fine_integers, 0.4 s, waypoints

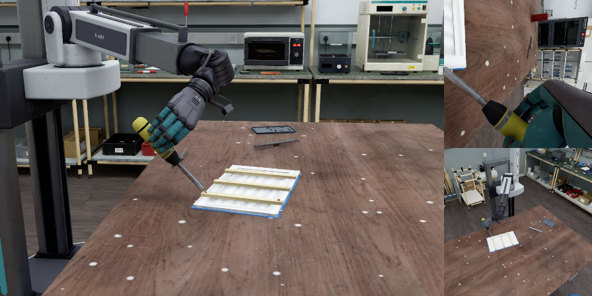R 423 -509 893, -71 -9 -69, 17 -98 -5, 28, tips 15 27 121, 21 71 123, 4 70 123, -12 70 119, -28 67 108. Base. Camera 651 -1545 1165, -9 96 -26, 100 9 0
42315,-50889,89289,28548,2772,-12202,2840,1526,2716,12106,2082,7129,12267,415,6983,12315,-1245,6978,11925,-2781,6660,10777,0,0,0

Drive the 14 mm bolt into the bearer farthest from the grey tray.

42180,-50911,89519,28546,2772,-12202,1340,1403,4918,11304,2065,6393,12154,533,5581,11814,-1172,6704,11859,-2791,6658,10777,-1,0,0
